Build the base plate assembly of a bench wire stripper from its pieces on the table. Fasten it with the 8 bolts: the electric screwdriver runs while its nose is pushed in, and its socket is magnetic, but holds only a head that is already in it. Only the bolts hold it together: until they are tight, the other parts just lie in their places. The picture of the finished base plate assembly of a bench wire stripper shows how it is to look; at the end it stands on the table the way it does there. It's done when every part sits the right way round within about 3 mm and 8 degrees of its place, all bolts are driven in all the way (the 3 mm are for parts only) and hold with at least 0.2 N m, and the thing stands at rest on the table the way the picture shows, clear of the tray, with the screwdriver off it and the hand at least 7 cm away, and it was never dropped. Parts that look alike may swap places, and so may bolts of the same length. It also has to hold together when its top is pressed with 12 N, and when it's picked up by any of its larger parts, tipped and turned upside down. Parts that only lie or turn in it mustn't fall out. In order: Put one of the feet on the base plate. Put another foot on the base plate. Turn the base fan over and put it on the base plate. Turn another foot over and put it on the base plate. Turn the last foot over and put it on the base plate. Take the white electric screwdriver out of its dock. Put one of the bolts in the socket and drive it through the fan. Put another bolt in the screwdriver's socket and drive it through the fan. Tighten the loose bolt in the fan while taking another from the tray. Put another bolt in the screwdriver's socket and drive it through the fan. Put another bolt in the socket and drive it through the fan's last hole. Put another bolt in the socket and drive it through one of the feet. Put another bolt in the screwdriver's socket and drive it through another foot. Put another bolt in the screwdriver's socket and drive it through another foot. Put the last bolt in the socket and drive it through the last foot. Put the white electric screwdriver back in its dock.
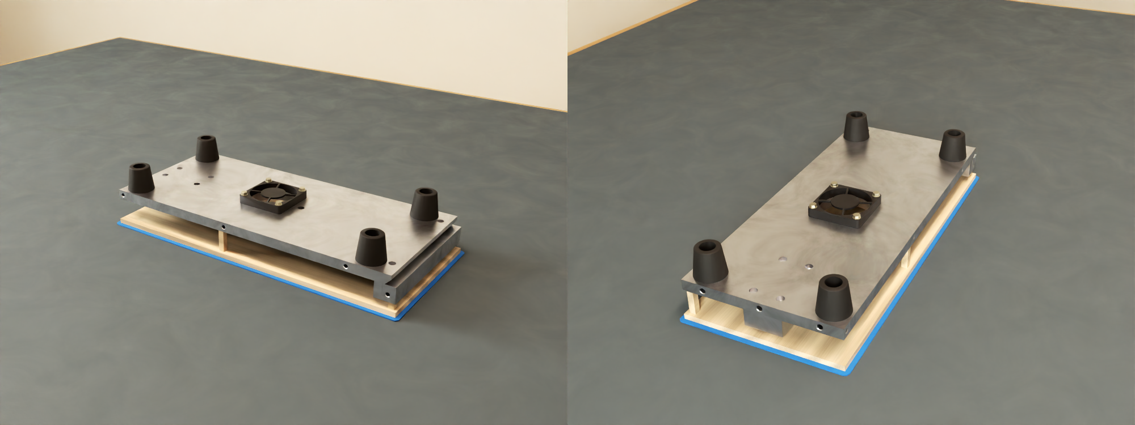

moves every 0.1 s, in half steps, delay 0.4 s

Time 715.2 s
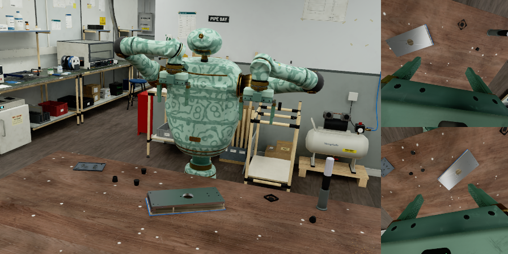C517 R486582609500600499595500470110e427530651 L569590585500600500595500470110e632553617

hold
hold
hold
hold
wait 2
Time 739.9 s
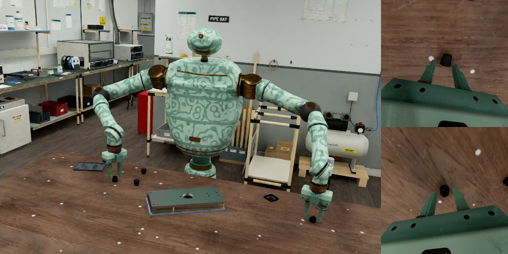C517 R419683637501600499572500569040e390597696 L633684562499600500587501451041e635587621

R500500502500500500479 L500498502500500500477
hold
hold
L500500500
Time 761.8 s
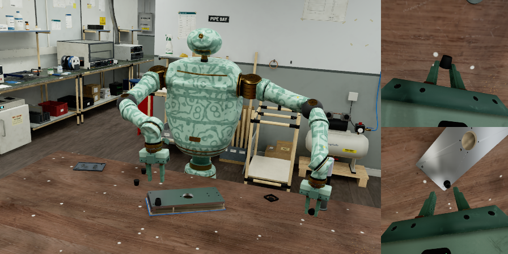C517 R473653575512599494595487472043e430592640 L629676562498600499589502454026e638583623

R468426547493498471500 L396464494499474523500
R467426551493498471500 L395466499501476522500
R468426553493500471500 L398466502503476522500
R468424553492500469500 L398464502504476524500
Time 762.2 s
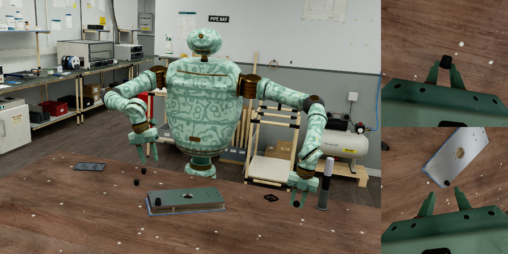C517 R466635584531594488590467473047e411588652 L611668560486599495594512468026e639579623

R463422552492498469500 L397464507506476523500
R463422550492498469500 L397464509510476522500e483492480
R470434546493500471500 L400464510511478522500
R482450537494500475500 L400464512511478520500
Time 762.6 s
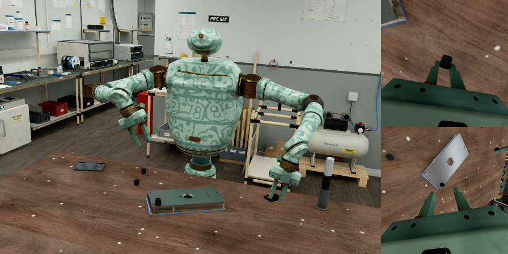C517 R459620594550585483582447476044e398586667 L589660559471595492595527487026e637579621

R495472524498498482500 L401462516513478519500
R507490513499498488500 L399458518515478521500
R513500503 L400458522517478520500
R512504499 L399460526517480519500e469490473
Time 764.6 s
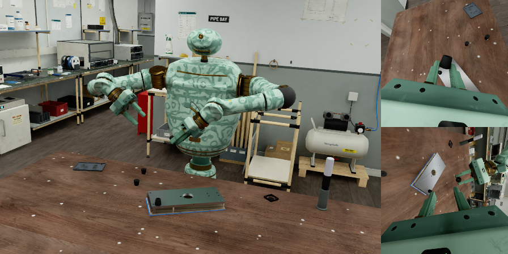C517 R453601607573564477562423482044e389585685 L487617589429570510546535582026e596565595

L442486539522488497500e434462508
Re498502500 L453502528516492496500e447474509
L470502511508494498500
L487504507e481490505
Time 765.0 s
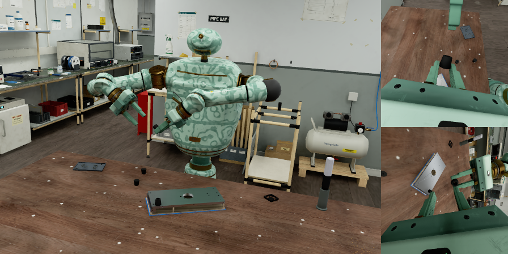C517 R453601607573564477562423482044e389584686 L469610600429568517534513593026e580558594

L497506503
hold
hold
hold
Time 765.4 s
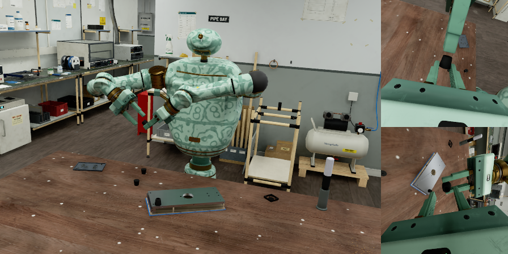C517 R452601607573564477562423482044e389584686 L459608606429568521528500596026e568552596

hold
hold
hold
hold
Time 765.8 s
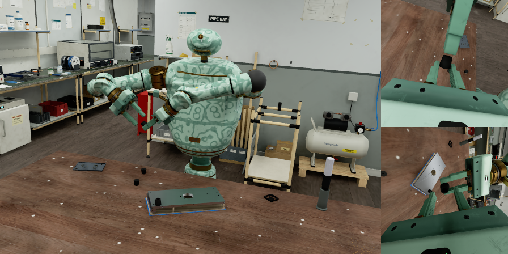C517 R453601607573564477562423482044e389585686 L458609606429568520527500596026e567552596

hold
hold
hold
R504502501498502499500
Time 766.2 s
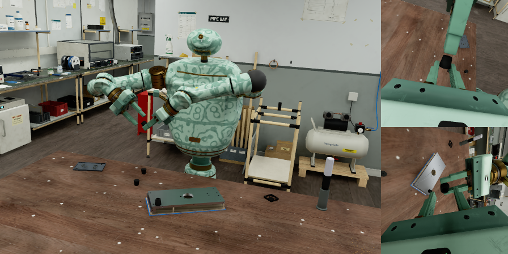C517 R453601607573564477562423482044e389585686 L458609606429568520527500596026e567552596

R510508500495504497497
R514512499495502497507
R517512496498502499505
R517512494
R514510497
hold
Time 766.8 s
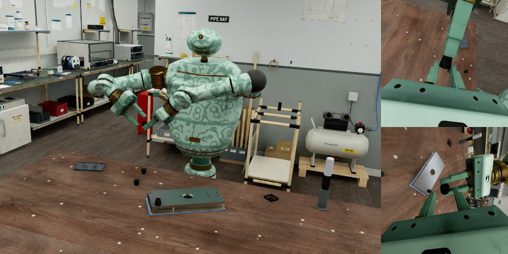C517 R454603607574563475560422483041e389585686 L458609606429568520527500596026e567552596

R502500501
R502500500500500498480
R502500500
hold
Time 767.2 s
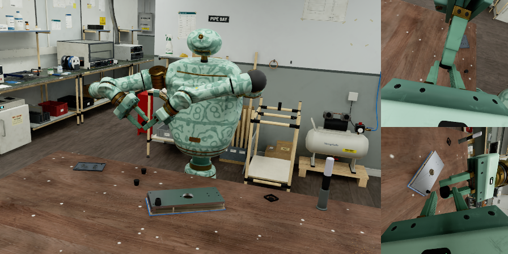C517 R457605606574562474560422483038e389587685 L458609606429568520527500596026e567552596

hold
R500500502500500502494
hold
hold
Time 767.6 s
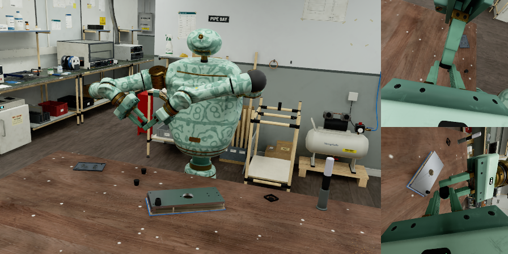C517 R457605606574562474559421483023e390588685 L458609606429568520527500596026e567552596

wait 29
L500498502500500500515
hold
hold
hold
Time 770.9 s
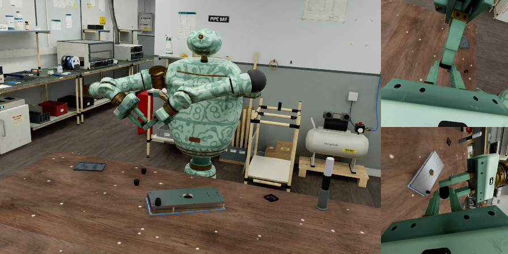C517 R457605606574562474560422483023e389587685 L458609606429568520527500596026e567552596

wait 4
R498496500 L504496499
R494494501 L510490498
R491494504500502500500 L521482495498502500505
R489496505505504503500 L535476493496504501500
R494506499512508507500 L549478490488510501508
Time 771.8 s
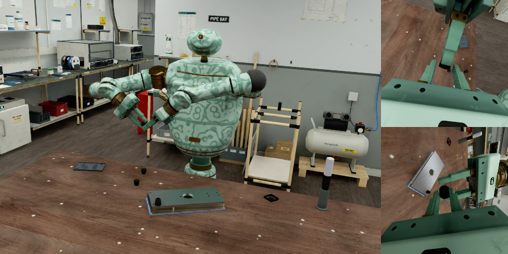C517 R457605606574562474560422483023e389587685 L458609606429568520527500596041e567552596

R502526493522516513500 L562488485476520502500
R514550488529524520500 L576504482463532501512
R523572484537532526500 L586522481449544500500
R529584483540536529500 L592536480440552500500e573518503
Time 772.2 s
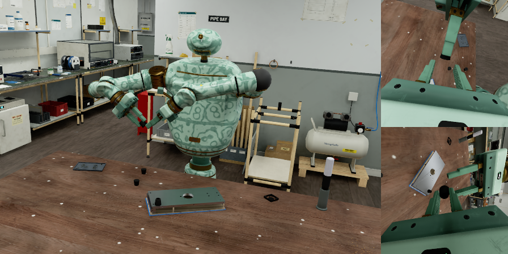C517 R455605607572564474561423479023e389586686 L464605605429568520529503596054e572550596

R527590483539540532500 L595540477440558498500
R527590483535542533500 L598542478441560496500
R527588483531542534500 L599548482441560494500
R527586483526542533500 L598554487444562491505
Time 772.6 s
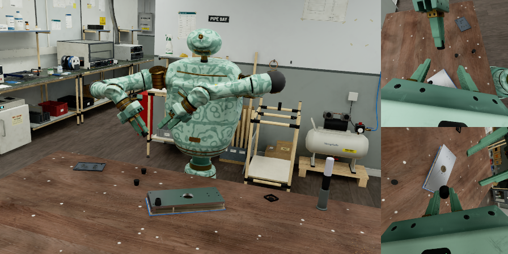C517 R458617604557580479564441451023e391585679 L480607601433573516552531579066e586552596

R524586480523544534500 L596554489448564490500
R521586478520542532500 L595552493450564489497
R520584479517538529500 L596546497454564489500e563520530
R517580486512532526500 L595544502458564488500
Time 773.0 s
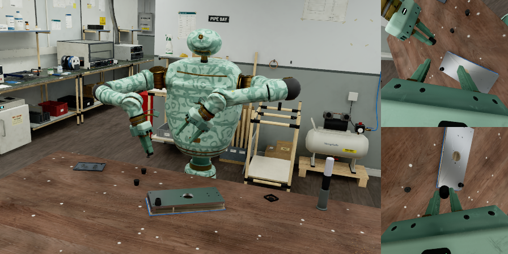C517 R464637600531594489555472421023e399585664 L501617596441580510578554531068e602558598

R512574491507524519500 L592544505460564487500
R509564494503514512500 L591546509461566485500
R504552499501506504500 L593546510465568484500
R500540502 L593546510467568483500
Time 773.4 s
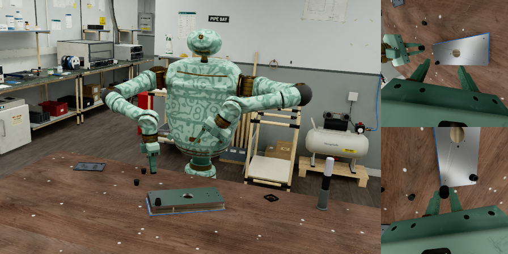C517 R469655595507600498533496406023e413587650 L521627595450587506583549473068e616564604

R500526502 L591546511470568485500
R500514500500500500500 L592546515473570484500e544510547
L595548520475572481500
L596546522477572483500
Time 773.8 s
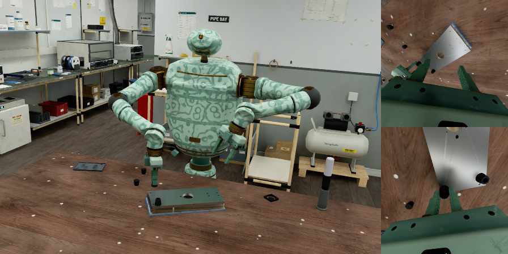C517 R470668594499600500524500403023e422593645 L541637596461592502561528426068e629569612

L593546521481570482500
L591546517483572481500
L587548518486574483500
L588550522488574482500
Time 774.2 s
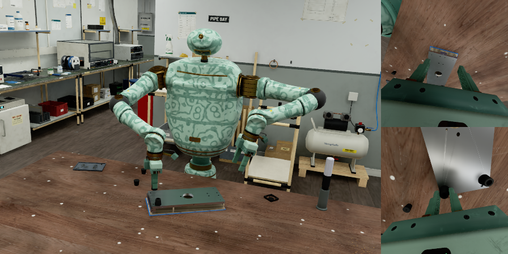C517 R470671594499600500524500403023e423595645 L561647600473596501517505402068e639572623

L591554525489574482500
L587554526494572483500
L578554524496568484500
L561552522497556486500
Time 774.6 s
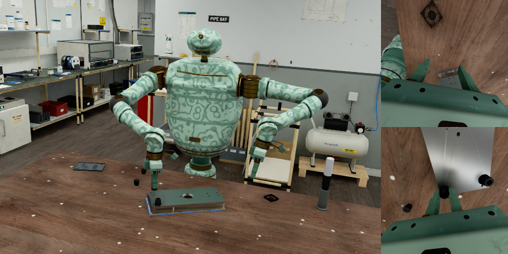C517 R470671594499600500524500403023e423595645 L580657603485599500463495407068e646574634

L541546517498540490500
L523536511499522494500
L510526506
L503516503
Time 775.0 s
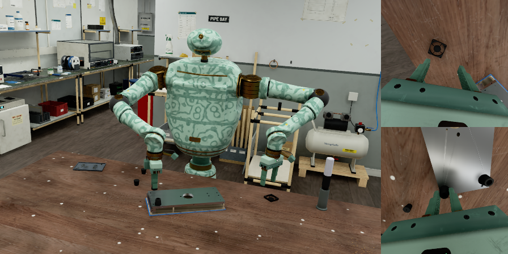C517 R470671594499600500524500403023e423595645 L597669609497600501422498437068e650575642

L500506502500500500500
hold
L500498500
hold
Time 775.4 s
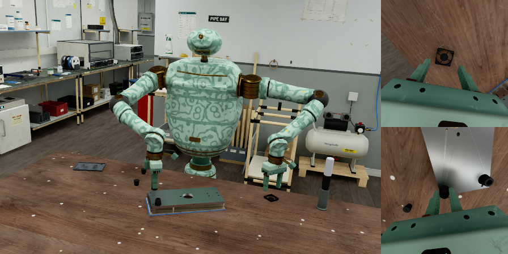C517 R470671594499600500524500403023e423595645 L602676611500600500414500449068e650576641

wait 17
R500502502 L500504500
R500504500 L502512500
R500510500502500501500 L502520500500500500503
R500514500504500501500 L502528500
R500514500 L502532500500500500492
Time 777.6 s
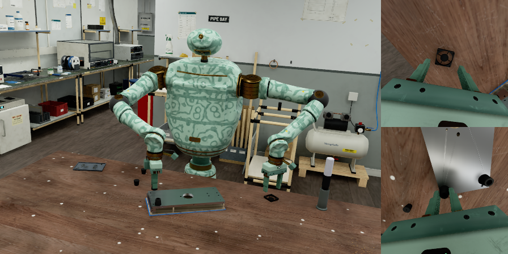C517 R470671594499600500524500403023e423595645 L602676611500600500414500449068e650576641

R500510500502500500500 L502530501
R499506502 L502522500500500500491
R499504502 L500516500
L500510500
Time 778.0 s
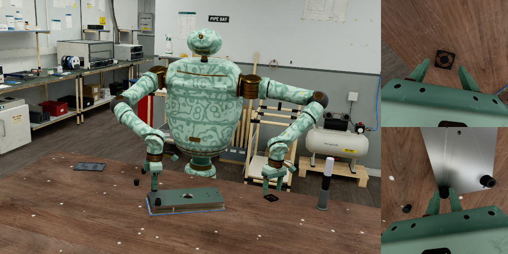C517 R470673594499600502524502403023e424596645 L602681610500600500414500449071e648577638

L500504500
hold
R500500500500500500515 L498500500498500500482
hold
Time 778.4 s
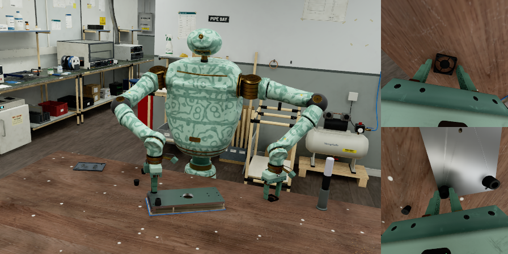C517 R470675594499600503524503403023e425597645 L602686610500600501414501449061e647579635

L500498502
hold
L500500500500500500493
L500500500
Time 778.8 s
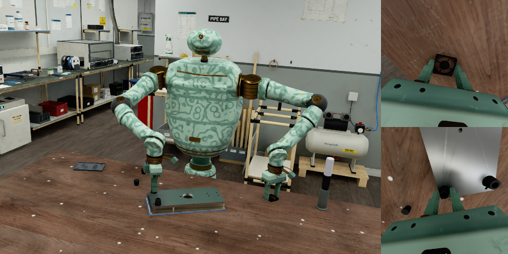C517 R470675594499600503524503403038e425597645 L602687610500600500414500449048e646580635

hold
hold
hold
R500490500
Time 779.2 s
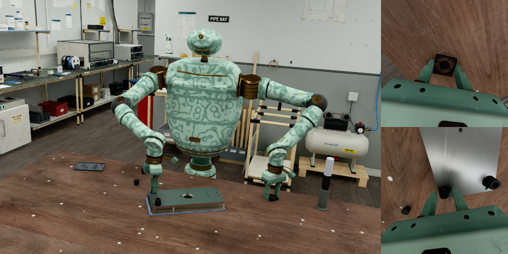C517 R470675594499600503524503403038e425597645 L602687610500600500414500449049e646580635

R500476500
R500462502
R499454502
R500458500
R500470500
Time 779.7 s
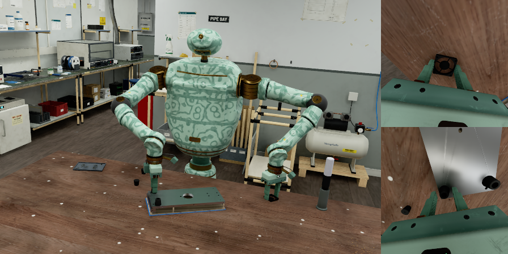C517 R470674594499600503524503403038e425597645 L602687610500600500414500449049e646580635

R500484500
hold
hold
hold
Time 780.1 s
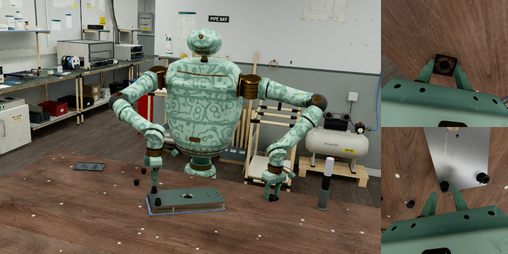C517 R470666594499600503524503403038e423592644 L602687610500600500414500449049e646580635

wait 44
R502498501500500498509 L500496500
R505492503496498493500 L500488500
R507486504494498483519 L498476500
R512476507491496469500 L494462501500498500500
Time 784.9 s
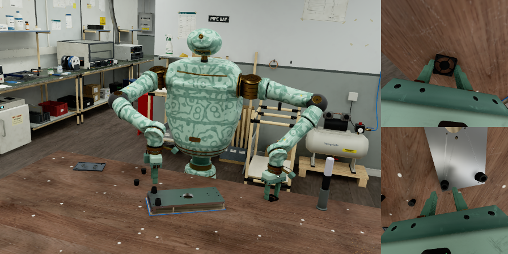C517 R470664594499600503524503403038e422591644 L602687610500600500414500449049e646580635

R514468509486494458507 L484452500500494500500
R518460508481492449500 L467450500503486503500
R523456509480490443500 L446452499506476507500
R523456511478492442500 L423460496508468515500
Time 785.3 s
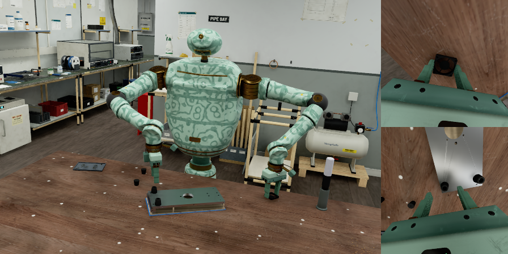C517 R471662594508600500525498403061e420591646 L602683610500600500414500449049e647579636

R522458513475492440500 L407468492512462524500
R520458516475492440500 L399470492518460533500e481498463
R520458516475494440500 L397466490522460538500
R518462516473496441500 L397462492524460541500
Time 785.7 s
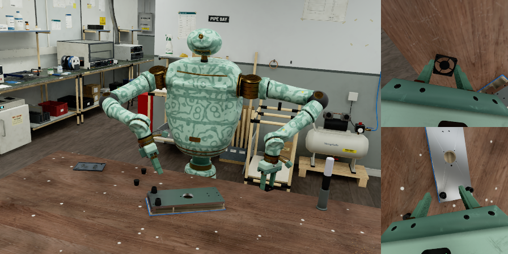C517 R475653596544589488526475407068e408596658 L593673610496600502422498438049e648577638

R518466514473496441500 L398460496529460542500
R515468513471496441500 L396460494531462542500
R517470510472498445500 L395460491535464541500
R520476507476500450500 L396460488537466541500
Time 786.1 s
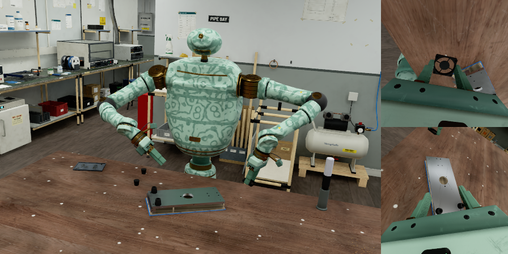C517 R479645599577560477514450415068e402605673 L572666608472595510444492417049e644577631

R524480505482500459500 L400458487540468540500
R529488501487500472500e546546510 L402458487542470539500
R529492499492500485500 L402458485544472537500
R522498497e529522499 L400456487546476536500e462558478
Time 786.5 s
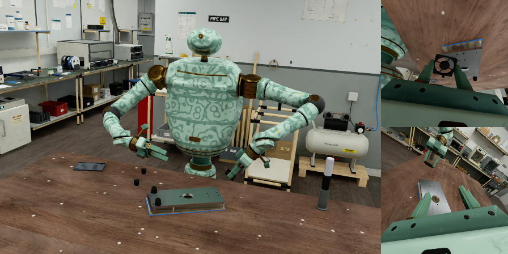C517 R482638602594520471492432427068e406619685 L550658607442579520470502405049e640579625

R514500497500500498500 L401456489548478536500e458578490
L403458489550482537500e454592497
L406460488550484535500e445596503
L409464489549488533500
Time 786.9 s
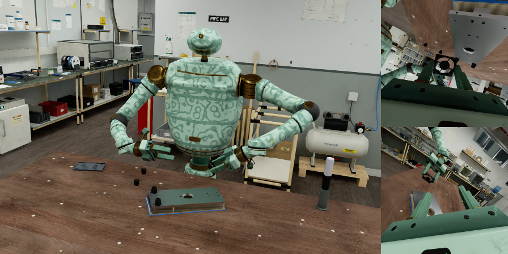C517 R488636602595502470480429433068e414628687 L529649604419552527487528405049e633585618

L418470491542492529500
L434480498532494521500
L453488501519496512500e459550516
L470494503510496506500
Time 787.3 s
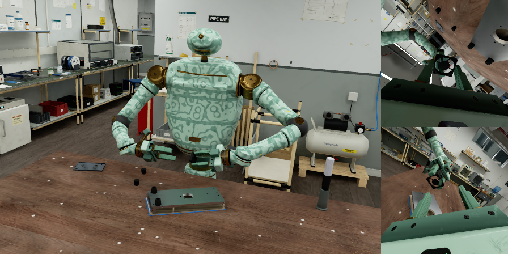C517 R489636601595501470480429432068e416630687 L508640602407520530486557419049e622603616

L484498502
hold
hold
L500500500
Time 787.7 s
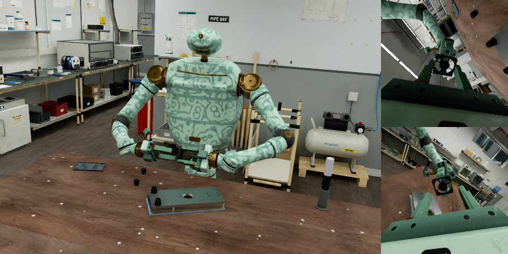C517 R489636601595501470480429433068e416630687 L495636601404501529480570432049e610618619

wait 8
R504496501500498500500
R511494502500498500496
R518496500
R522498499
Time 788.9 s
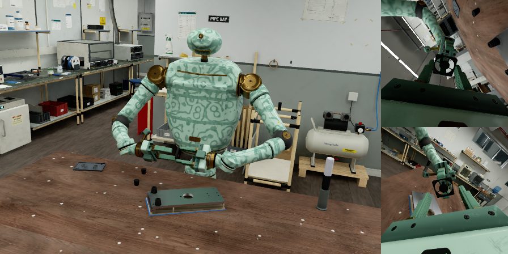C517 R489636601595501470480429433068e417630687 L494636601404500528480571432049e609619619

R518498498
R512500497
R508500498
R504500501500500498503
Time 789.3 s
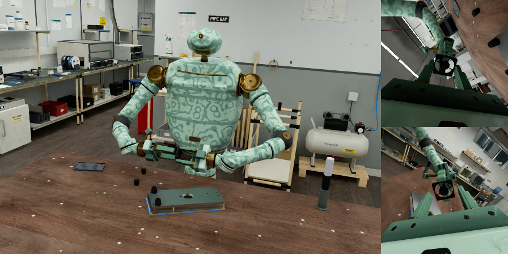C517 R492636601596501471480429432064e417630686 L494636601404500528480571432049e609619619

hold
R498500500500500500475
hold
hold
